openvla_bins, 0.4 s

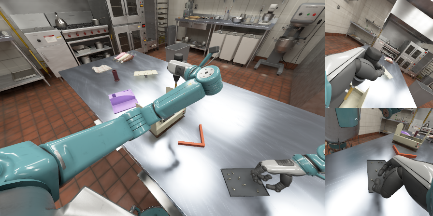R 377 296 409, -25 92 30, -86 -35 36, 2, tips 18 34 106, 19 60 108, 7 43 74. L 71 -205 499, 16 -48 86, 98 15 -9, 0, tips 15 -43 122, 21 -48 125, 5 -42 122. Base. Head 21 45. Camera 527, 0 -71 -70

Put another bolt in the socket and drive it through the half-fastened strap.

119 142 129 129 115 115 7 128 128 128 128 128 128 128 128 128 128 128 128 128 128 128 0 128 128 128 128 128 128 128 128 128 128 128 128 128 128
